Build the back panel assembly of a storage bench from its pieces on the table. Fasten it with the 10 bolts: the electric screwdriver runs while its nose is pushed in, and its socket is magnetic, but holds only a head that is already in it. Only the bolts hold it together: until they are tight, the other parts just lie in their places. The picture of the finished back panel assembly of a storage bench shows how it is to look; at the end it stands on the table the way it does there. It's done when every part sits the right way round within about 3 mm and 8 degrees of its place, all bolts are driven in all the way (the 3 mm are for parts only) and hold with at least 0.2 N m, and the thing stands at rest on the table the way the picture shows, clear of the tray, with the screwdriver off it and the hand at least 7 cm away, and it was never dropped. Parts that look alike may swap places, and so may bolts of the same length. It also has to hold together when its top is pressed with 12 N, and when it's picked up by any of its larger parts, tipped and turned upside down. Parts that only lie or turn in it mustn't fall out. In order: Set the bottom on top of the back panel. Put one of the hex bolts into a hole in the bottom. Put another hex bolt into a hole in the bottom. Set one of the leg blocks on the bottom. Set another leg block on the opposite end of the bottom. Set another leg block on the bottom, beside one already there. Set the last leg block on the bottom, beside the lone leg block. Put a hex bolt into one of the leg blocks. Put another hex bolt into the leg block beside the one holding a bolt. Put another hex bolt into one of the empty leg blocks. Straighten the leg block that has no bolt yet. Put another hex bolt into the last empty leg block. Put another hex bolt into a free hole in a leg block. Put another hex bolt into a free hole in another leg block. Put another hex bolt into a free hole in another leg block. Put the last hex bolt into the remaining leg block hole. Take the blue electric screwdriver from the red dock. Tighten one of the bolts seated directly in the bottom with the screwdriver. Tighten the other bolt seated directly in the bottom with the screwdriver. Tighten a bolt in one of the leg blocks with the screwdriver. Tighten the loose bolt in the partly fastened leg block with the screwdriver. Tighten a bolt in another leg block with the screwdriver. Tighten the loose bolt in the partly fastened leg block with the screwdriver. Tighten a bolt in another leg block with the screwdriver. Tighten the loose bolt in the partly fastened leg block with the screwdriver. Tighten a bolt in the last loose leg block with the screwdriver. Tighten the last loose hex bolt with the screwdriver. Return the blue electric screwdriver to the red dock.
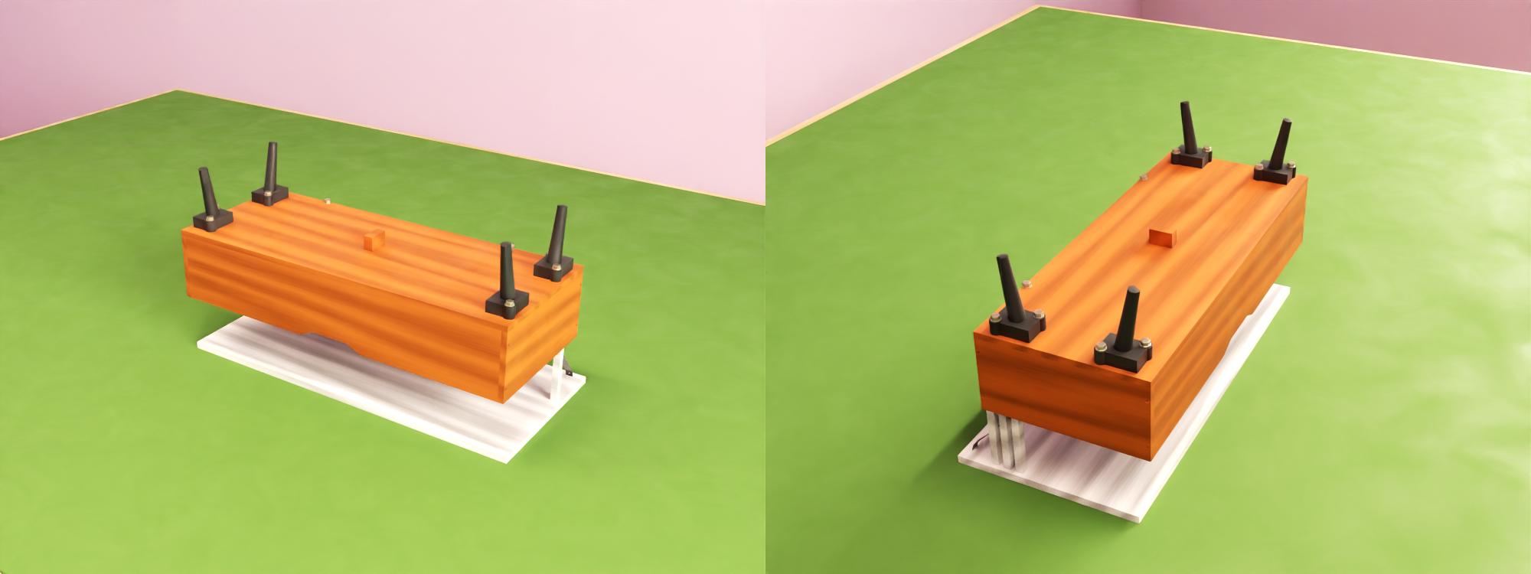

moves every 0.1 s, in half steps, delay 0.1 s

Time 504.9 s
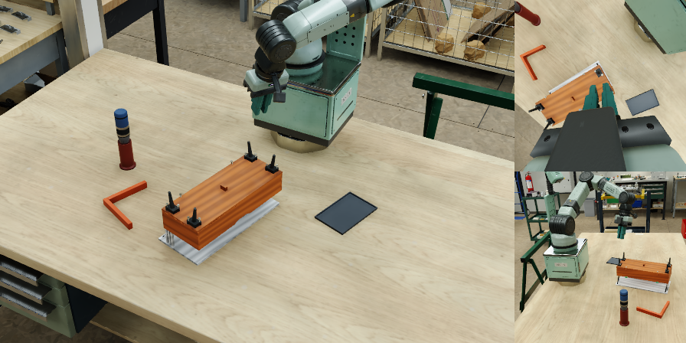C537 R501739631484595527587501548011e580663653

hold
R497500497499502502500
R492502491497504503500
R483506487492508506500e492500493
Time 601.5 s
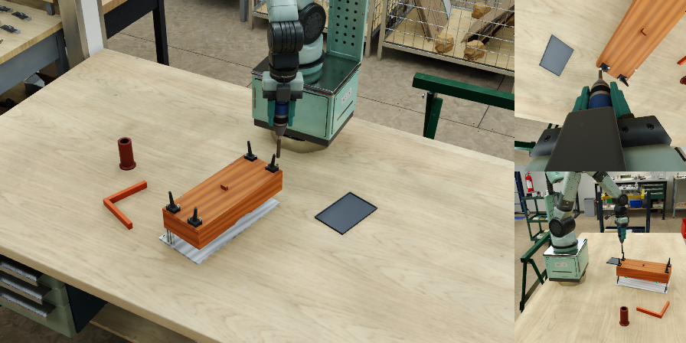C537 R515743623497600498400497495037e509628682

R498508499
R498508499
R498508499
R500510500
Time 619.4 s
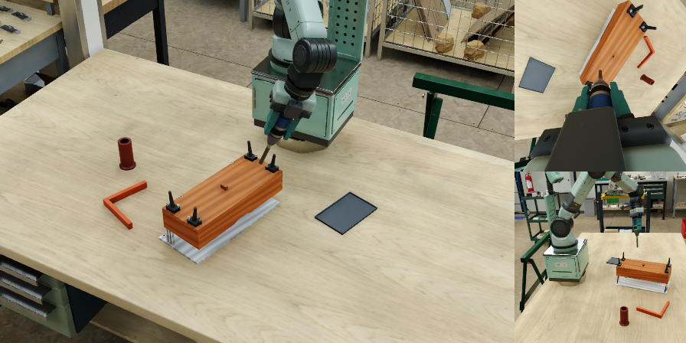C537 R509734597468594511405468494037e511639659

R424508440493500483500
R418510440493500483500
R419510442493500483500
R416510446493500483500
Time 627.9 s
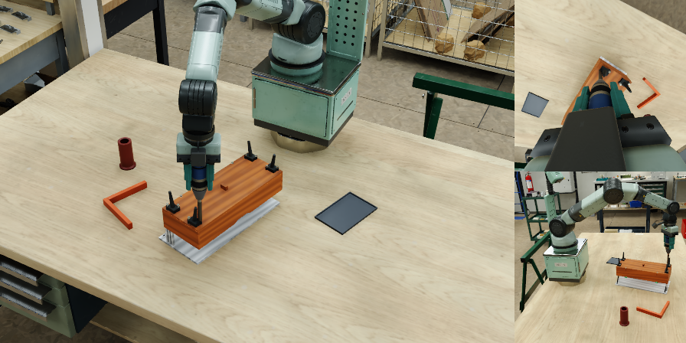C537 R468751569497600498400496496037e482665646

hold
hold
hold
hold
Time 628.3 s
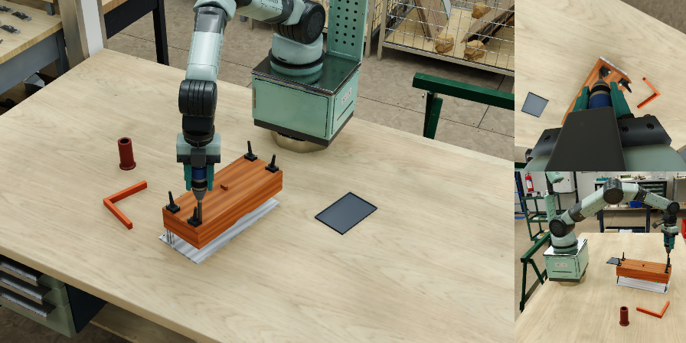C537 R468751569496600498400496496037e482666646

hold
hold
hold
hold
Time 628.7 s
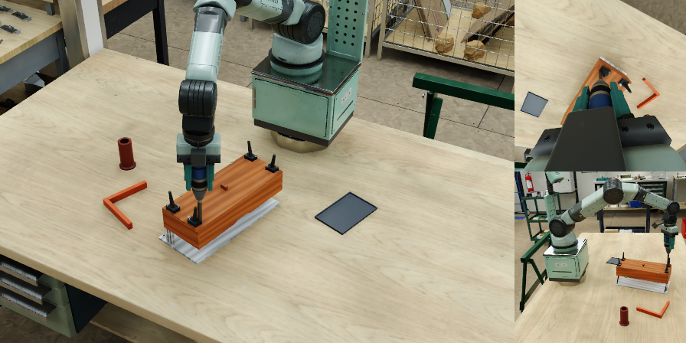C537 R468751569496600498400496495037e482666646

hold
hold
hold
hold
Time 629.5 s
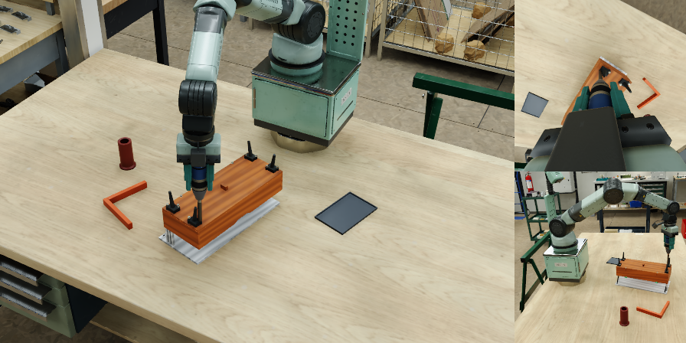C537 R468751569496600498400496496037e482666646

hold
hold
hold
hold
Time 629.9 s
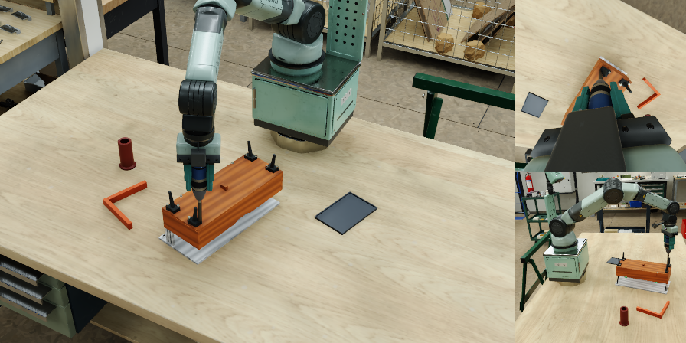C537 R468751569496600498400496496037e482666646

hold
hold
hold
hold
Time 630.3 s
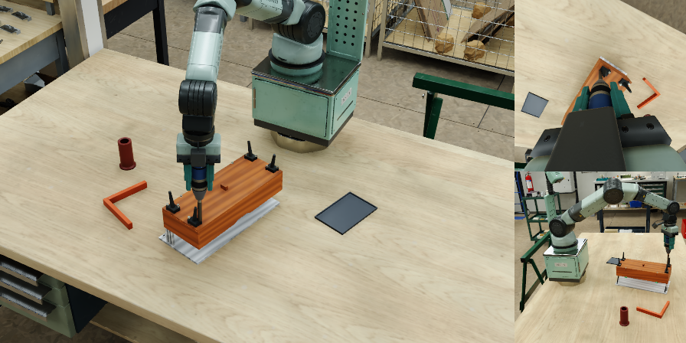C537 R468751569496600498400496496037e482666646

hold
R502504501
R504500501499500502500
R511500505495500509500
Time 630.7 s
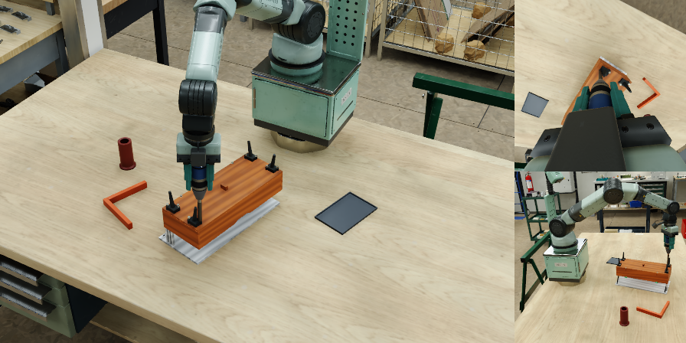C537 R468751570496600498400496496037e482665646

R516502509491500516500
R522502511489500522500
R526504512486500525500
R530508513485500529500
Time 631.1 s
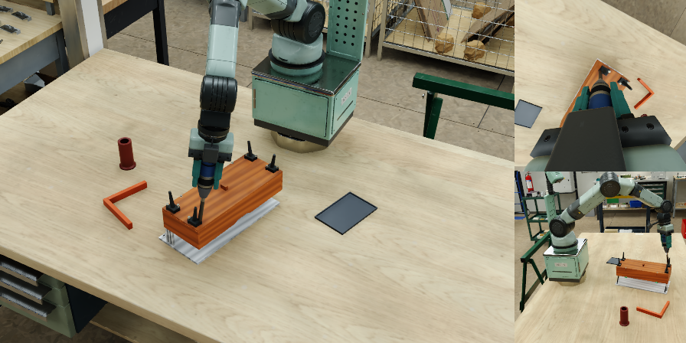C537 R472751571482598491402481497037e488658648

R531510515485500529500e561462504
R527510514486500525500
R525510514487500521500
R521502508494500513500
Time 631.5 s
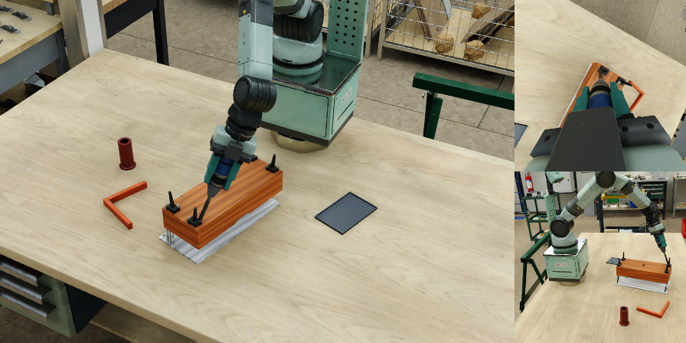C537 R478753574460589479409459500037e502649649

R515494505498500506500
R507484504499500504500
R511476505
R509464505501500498500
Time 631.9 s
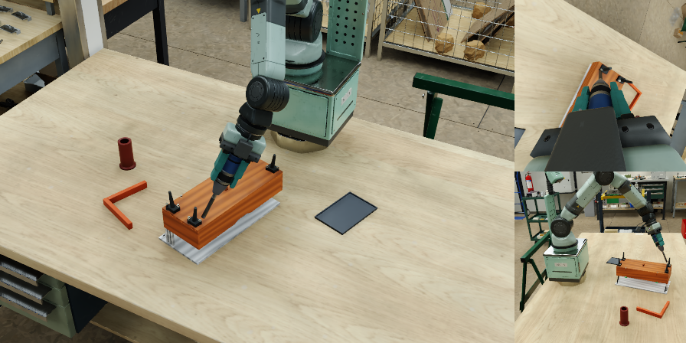C537 R481752576456587477411455501037e508647649

R504452501504500493500
R489446497508500486500
R478442491513498477500
R460450486515498471500
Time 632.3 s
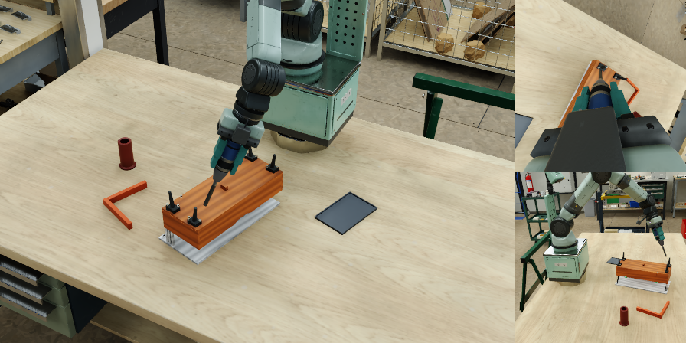C537 R480741576462591481408461499037e506644654

R447460482515498469500
R441478482514500469500
R437494481515500469500
R444512483512500472500
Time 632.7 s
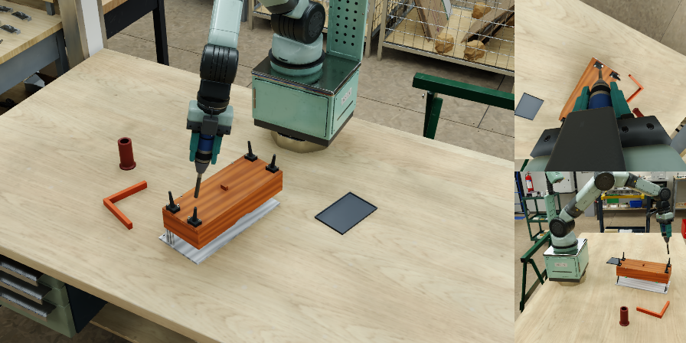C537 R469734572484598492401484495037e492650654

R453526488511502476500
R469532493506502485500
R484532497504500493500
R496520499
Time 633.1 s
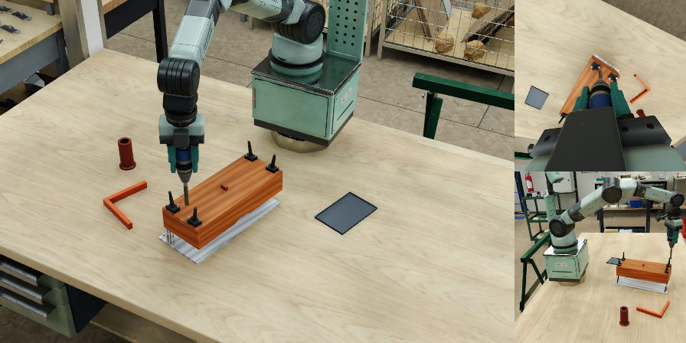C537 R460740570499600499400499495037e481664648

hold
R500500500500502500500
hold
hold
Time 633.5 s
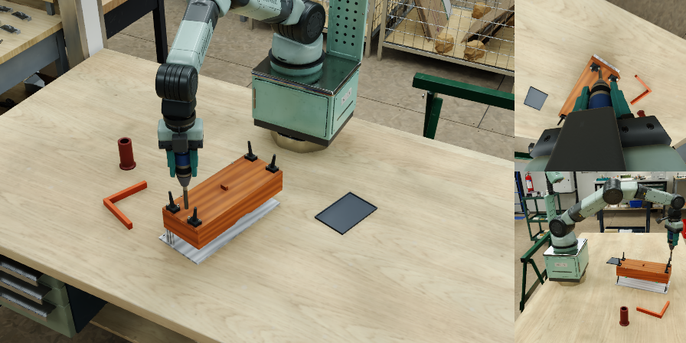C537 R460742570500600500400500496037e481666647

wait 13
R500500500
R502504501
R502506499
R502506499
R502508501
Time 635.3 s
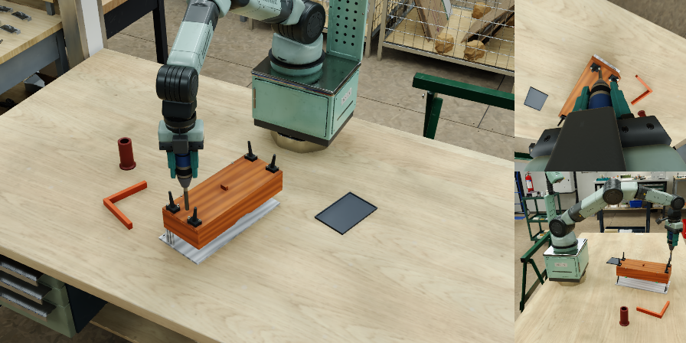C537 R460743570500600500400500496037e481666647

R502508501
R502508501
R502508501
R502508501
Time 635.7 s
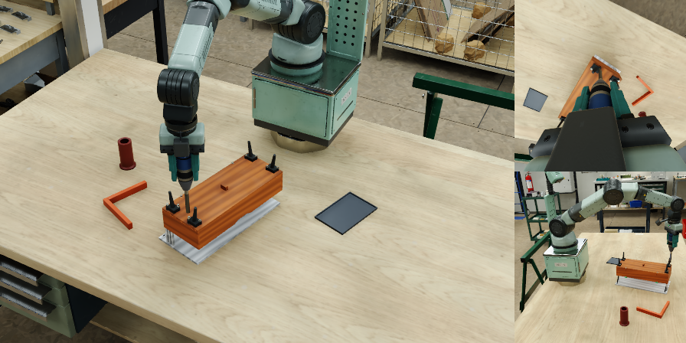C537 R460745570500600500400500496037e480666646

R500506500
R500506500
R500506500
R500506500
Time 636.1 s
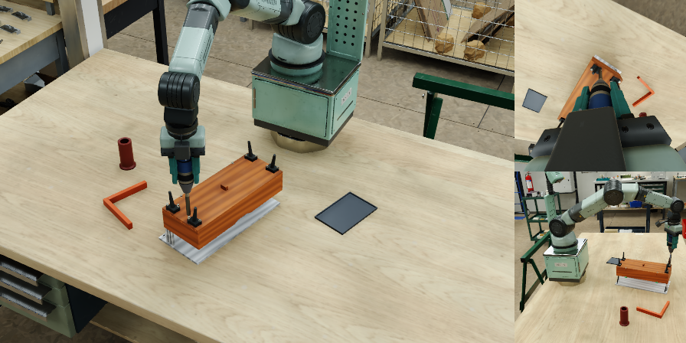C537 R461747570500600500400500496037e480667646

R500506500
R500506500
R500504500
R500506500
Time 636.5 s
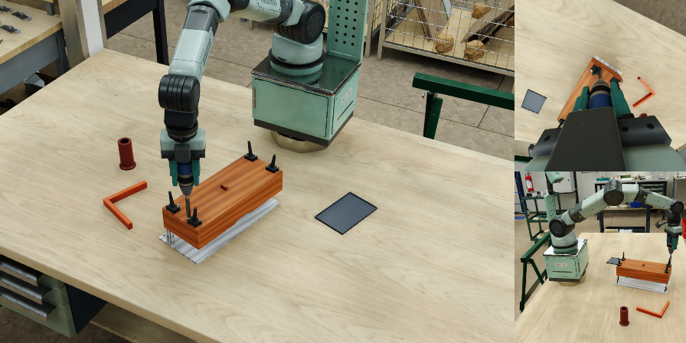C537 R461749570500600499400500496037e480668646

R500510500
R500510500
R502512501
hold
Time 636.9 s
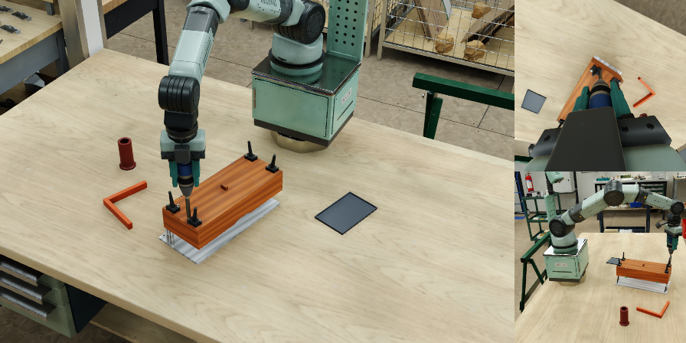C537 R461749570500600500400500496037e480668646

R500508500
R499508502
hold
hold
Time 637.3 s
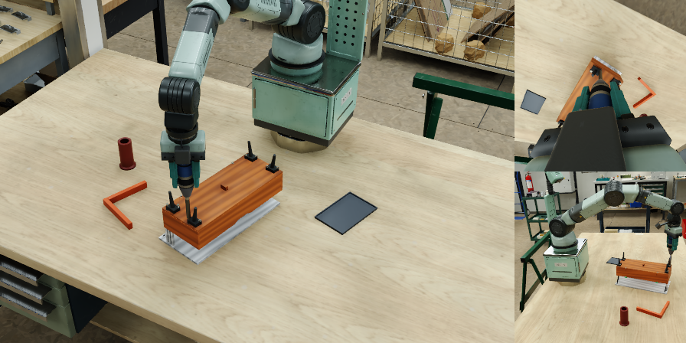C537 R460750570500600500400500496037e480668646

R500508500
hold
hold
hold
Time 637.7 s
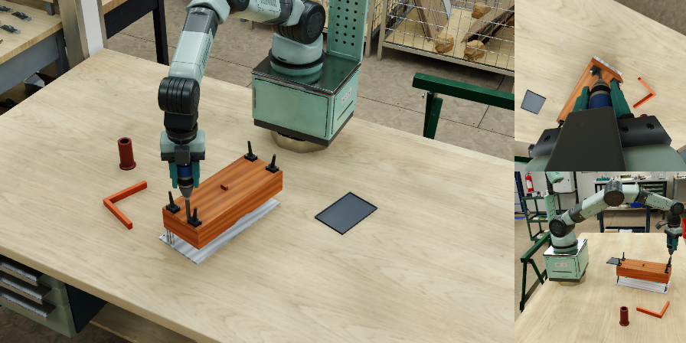C537 R460750570500600499400500496037e480668646

R499508502
hold
R500508500
hold
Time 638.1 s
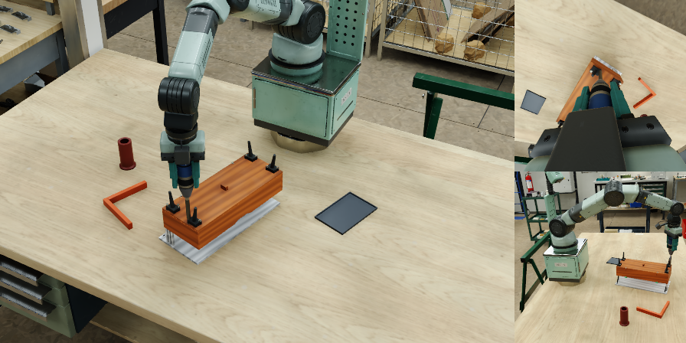C537 R460750570500600499400500496037e480668646

hold
R502508501
hold
R500508500
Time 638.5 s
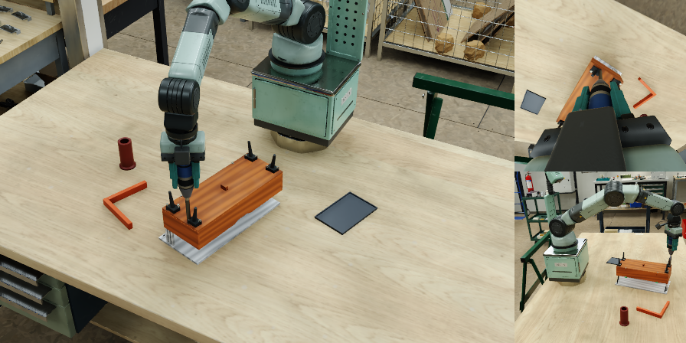C537 R460750570500600500400500496037e480668645

hold
hold
R502508501
hold
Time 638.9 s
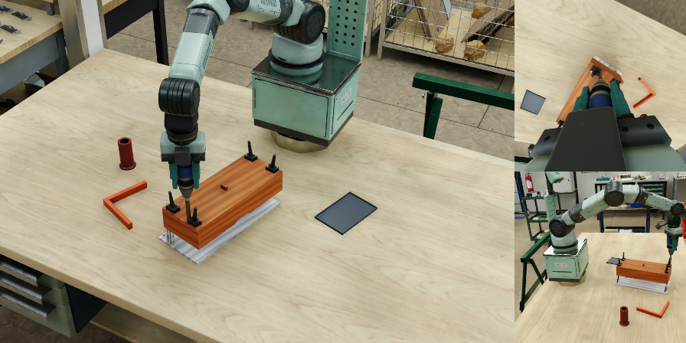C537 R460750570500600500400500496037e480669645

hold
R499508502
hold
R499508502
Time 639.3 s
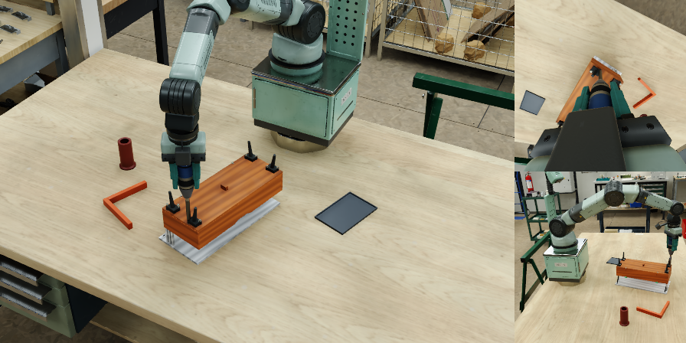C537 R461751570499600500400499496037e480668645

R501510502
hold
R501510502
hold
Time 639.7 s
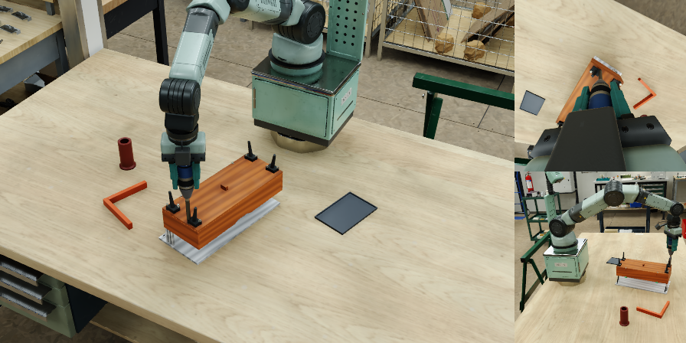C537 R461751570499600499400499496037e480668646

hold
hold
R500510500
hold
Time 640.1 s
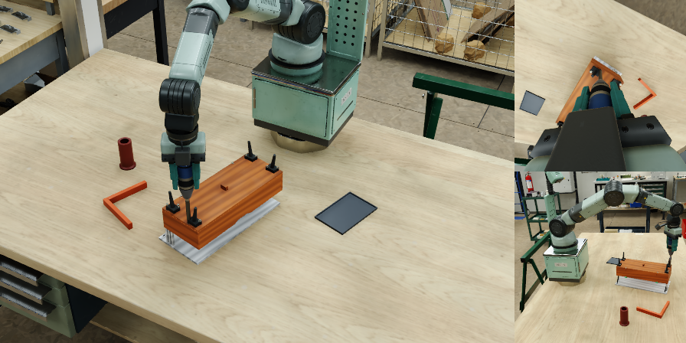C537 R460751570500600499400500496037e480668646

hold
R501510502
hold
hold
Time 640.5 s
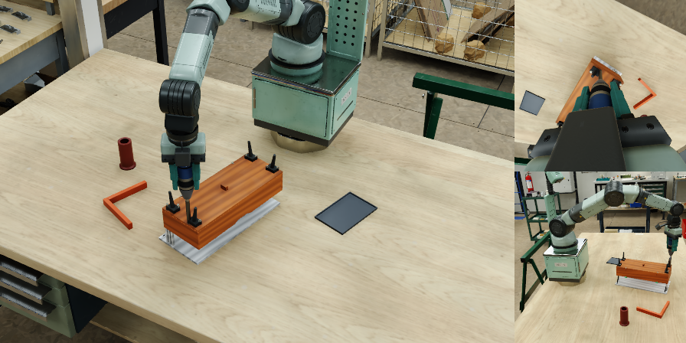C537 R460751570500600499400500496037e480668645

hold
hold
hold
hold
